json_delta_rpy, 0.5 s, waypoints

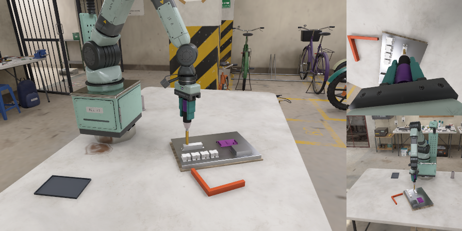R 373 -102 932, -1 0 -100, -77 64 0, 33. Camera 550 -932 1271, -25 89 -37, 97 26 -2

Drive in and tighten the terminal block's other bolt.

{"arm": {"position": {"x": 57.3, "y": 31.0, "z": 0.2}, "grip": 0.01}}
